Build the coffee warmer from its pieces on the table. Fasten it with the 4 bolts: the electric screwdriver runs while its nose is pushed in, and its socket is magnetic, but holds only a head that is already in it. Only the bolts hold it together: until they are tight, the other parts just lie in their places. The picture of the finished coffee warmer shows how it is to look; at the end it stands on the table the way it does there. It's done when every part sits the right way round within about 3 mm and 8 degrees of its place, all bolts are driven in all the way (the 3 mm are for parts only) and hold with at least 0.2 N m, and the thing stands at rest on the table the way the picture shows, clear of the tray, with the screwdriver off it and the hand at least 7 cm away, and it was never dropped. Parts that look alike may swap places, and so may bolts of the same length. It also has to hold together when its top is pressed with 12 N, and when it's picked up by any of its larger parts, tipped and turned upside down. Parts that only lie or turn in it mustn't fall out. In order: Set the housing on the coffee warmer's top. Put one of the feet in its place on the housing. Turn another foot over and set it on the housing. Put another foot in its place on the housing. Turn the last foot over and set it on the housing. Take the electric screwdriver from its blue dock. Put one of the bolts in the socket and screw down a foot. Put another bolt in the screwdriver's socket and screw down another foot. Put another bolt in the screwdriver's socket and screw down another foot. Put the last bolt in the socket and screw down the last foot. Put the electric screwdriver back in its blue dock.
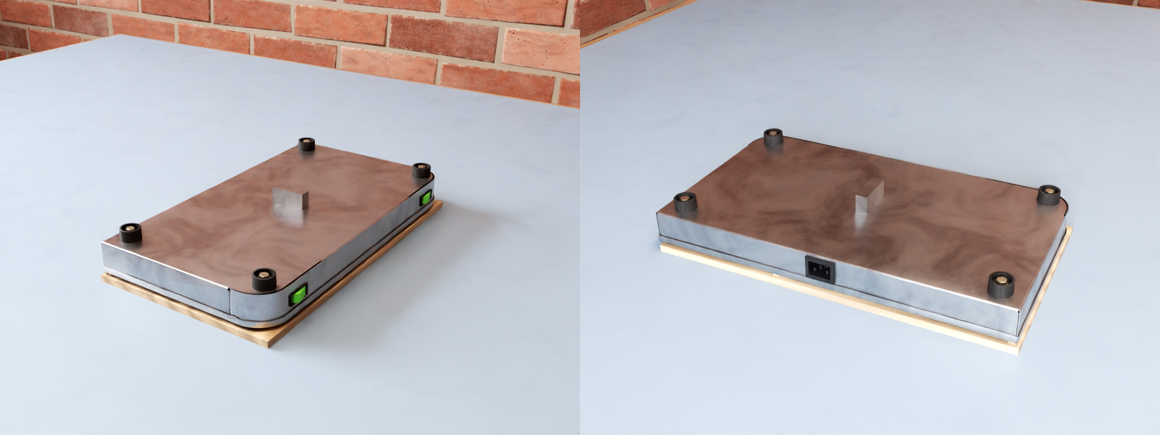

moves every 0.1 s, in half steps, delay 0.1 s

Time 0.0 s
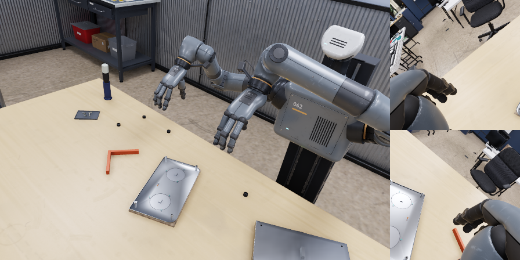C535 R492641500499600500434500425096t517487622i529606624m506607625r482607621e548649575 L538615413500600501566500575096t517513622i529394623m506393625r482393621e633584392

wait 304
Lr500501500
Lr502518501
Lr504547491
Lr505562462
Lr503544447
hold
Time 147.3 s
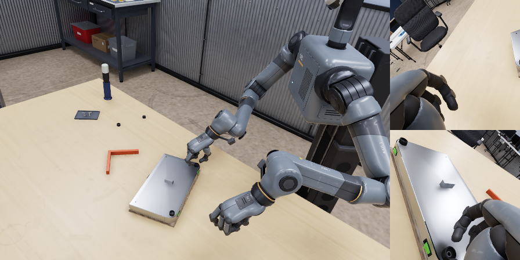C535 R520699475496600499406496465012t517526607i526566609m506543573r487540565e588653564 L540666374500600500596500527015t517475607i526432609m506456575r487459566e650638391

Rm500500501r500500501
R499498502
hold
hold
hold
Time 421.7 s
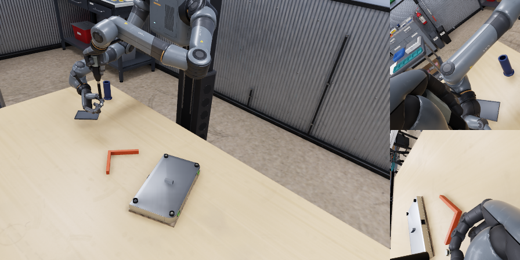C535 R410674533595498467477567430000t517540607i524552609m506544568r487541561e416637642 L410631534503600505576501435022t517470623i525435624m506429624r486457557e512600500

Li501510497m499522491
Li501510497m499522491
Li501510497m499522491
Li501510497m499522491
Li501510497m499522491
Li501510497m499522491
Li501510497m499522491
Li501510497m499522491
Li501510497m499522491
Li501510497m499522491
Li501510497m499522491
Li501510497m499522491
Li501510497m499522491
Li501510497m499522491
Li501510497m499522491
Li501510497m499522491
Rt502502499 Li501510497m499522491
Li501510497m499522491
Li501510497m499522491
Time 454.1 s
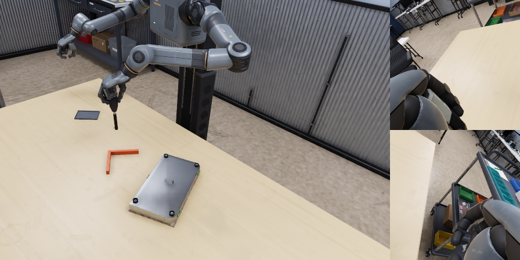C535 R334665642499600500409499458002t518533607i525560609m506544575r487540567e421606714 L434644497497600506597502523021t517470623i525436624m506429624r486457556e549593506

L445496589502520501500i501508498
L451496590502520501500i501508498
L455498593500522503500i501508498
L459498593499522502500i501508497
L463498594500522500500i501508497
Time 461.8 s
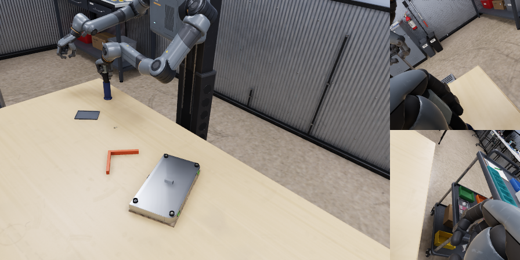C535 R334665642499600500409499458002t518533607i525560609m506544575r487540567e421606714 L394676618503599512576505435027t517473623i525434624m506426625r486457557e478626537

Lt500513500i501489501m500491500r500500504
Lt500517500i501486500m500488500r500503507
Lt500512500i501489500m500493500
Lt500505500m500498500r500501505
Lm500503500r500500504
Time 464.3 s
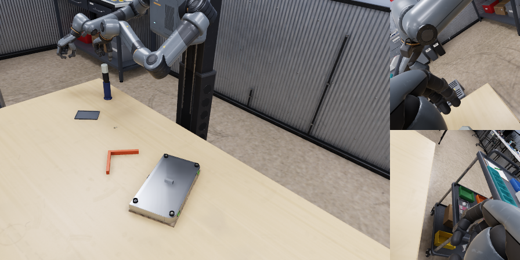C535 R334665642499600500409499458002t518533607i525560609m506544575r487540567e421606714 L394648618503599512576505435054t517489623i527418624m506418624r487460566e472619533

L496504499494486501500
L494506498490476500500
L493508500486470500500
L493508500484472501500
L496506499489480502500
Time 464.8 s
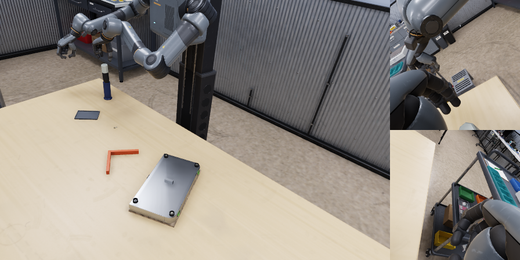C535 R334665642499600500409499458002t518533607i525560609m506544575r487540567e421606714 L393650617502600505585501447054t517489623i527418624m506418624r487460566e471620536

L497502498494488501500
hold
hold
hold
hold
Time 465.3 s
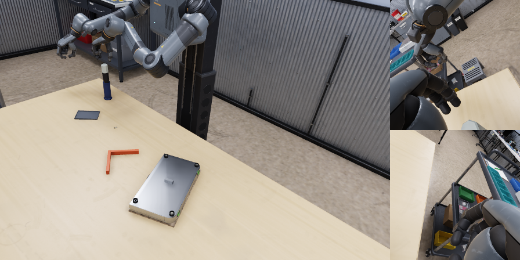C535 R334665642499600500409499458002t518533607i525560609m506544575r487540567e421606714 L392650617501600500590499456054t517489623i527418624m506418624r487460566e470621538

hold
L500500500
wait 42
L500510500498500499500
L500526500498504499500
L500540500500506497500
L501548498498506496500
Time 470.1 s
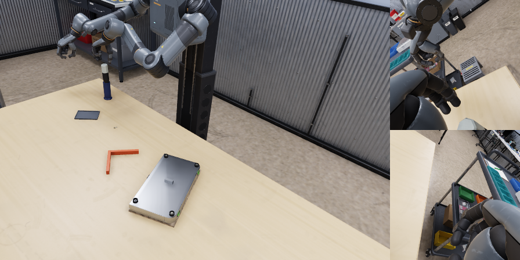C535 R334665642499600500409499458002t518533607i525560609m506544575r487540567e421606714 L392653617502600499589498455054t517489623i527418624m506418624r487460566e470621538

L501552498500504497500
L503554500
L501556498
L501556498500500500500
L503550500
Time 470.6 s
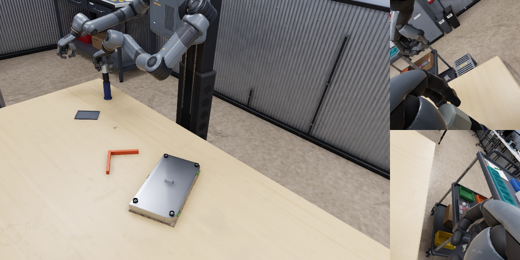C535 R334665642499600500409499458002t518533607i525560609m506544575r487540567e421606714 L392669616504600499588496453054t517489623i527418624m506418624r487460566e473624539

L503540500
L503526500e503502500
hold
hold
hold
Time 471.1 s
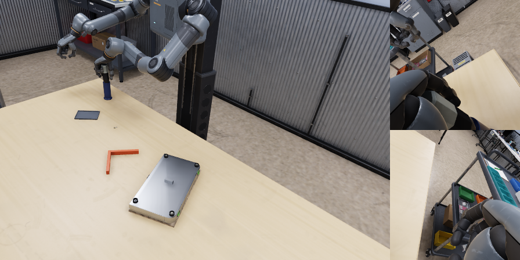C535 R334665642499600500409499458002t518533607i525560609m506544575r487540567e421606714 L393676616504600498588496453054t517489623i527418624m506418624r487460566e475625540

hold
L500500500
L500502500
L500506500
L500508500
L500508500
L500508500
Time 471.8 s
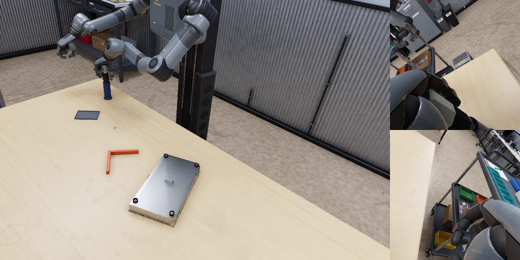C535 R334665642499600500409499458002t518533607i525560609m506544575r487540567e421606714 L393677616504600499588496453054t517489623i527418624m506418624r487460566e475626540

L500510500
L500500500
L501498498
hold
hold
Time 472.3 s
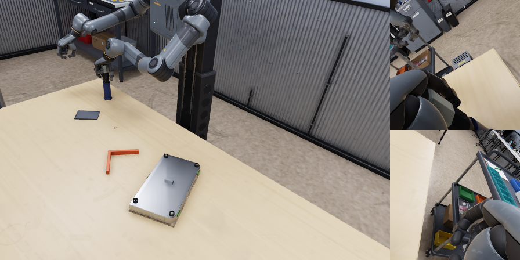C535 R334665642499600500409499458002t518533607i525560609m506544575r487540567e421606714 L392678617504600499588496453054t517489623i527418624m506418624r487460566e475626541

hold
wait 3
L501504498
Lt500495500i500504500m500504500
Lt500494500i499505500m500505500
Li500505500m500505500
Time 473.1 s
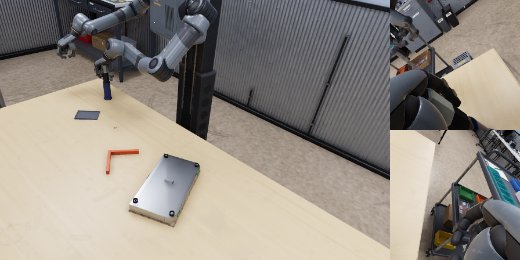C535 R334665642499600500409499458002t518533607i525560609m506544575r487540567e421606714 L393678616504600499588496453053t517488623i527419624m506419624r487460566e475626541

Lt500496500i500505500m500505500
Lt500497500i500504500m500505500
Lt500497500i500504500m500505500
Lt500496500i500504500m500505500
Li500504500m500505500
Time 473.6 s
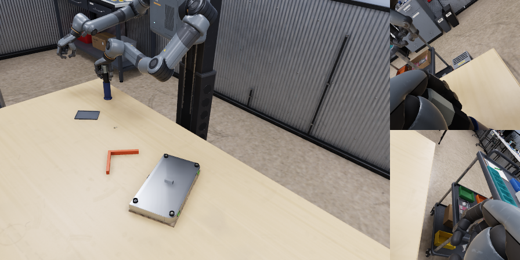C535 R334665642499600500409499458002t518533607i525560609m506544575r487540567e421606714 L393678616504600499588496453037t517481623i526427624m506428624r487460566e475626541

Lt500496500i500501500m500505500
Lt500497500i500499500m500499500
Lt500496500
hold
Lt500497500
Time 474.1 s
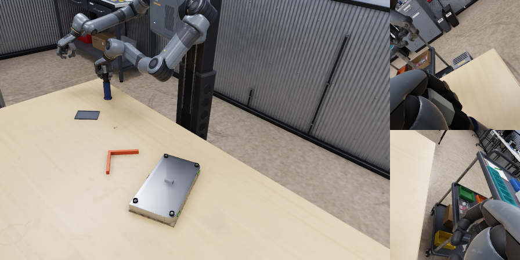C535 R334665642499600500409499458002t518533607i525560609m506544575r487540567e421606714 L392678616504600499588496453032t517476623i526427624m506429625r487460566e475626541

Lt500497500
Lt501492498i500505499m500505498r500500499
Lt502478493i499512498m500512496r500500497
Lt504466486i499518495m500518493
Lt504465485i499518495r500500497
Li499518495m500517494r500500497
Lt505465485r500500497
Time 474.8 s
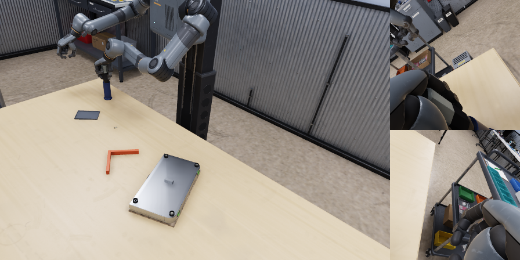C535 R334665642499600500409499458002t518533607i525560609m506544575r487540567e421606714 L393678616504600499588496453025t516472623i526429624m506431624r487460563e475626541

Lr500500497
Lm500517493r500500497
hold
Lr500499498
L500498500
L500484500r500499499
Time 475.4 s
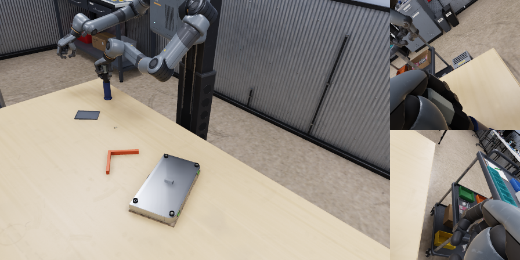C535 R334665642499600500409499458002t518533607i525560609m506544575r487540567e421606714 L393678616504600499588496453025t516472623i526429624m506431624r487460558e475626541

L500466500i499519495r500499499
L499446502r500499499
L499438502r500499499
L499436502
L500436500
